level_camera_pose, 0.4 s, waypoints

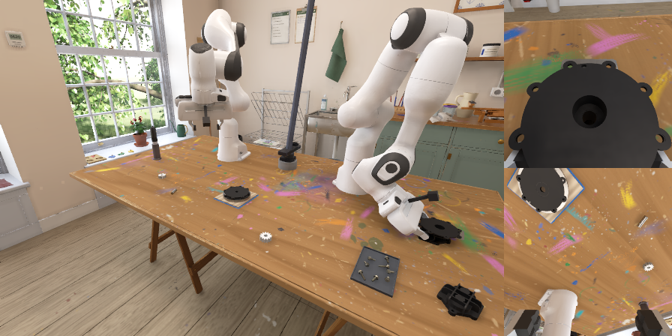R -176 202 931, -5 97 25, -98 0 -19, 80. L 559 467 651, 65 53 -54, -64 0 -77, 80. Camera 1252, 0 37 93, 100 0 0
R456550483495597525402500481080 L640617413565553446436500423080

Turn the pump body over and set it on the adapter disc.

L640617413565553446436500423040
